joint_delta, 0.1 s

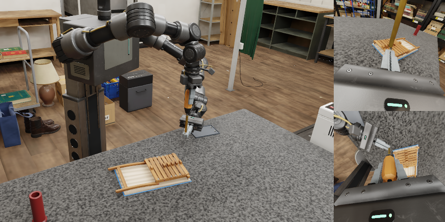R joints 117 0 -117 84 -67 30 -58, 542 -38 284, -2 -3 -100, 78 -62 0, 31. L joints 61 27 -108 84 14 20 -118, 538 -29 102, 17 -97 -16, -99 -17 0, 2. Torso joints 744. Base. Camera 1051 -1158 829, -43 79 -44, 86 50 5

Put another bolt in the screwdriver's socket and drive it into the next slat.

R497501499501501498500469 L500500500500500500500501 B500500500
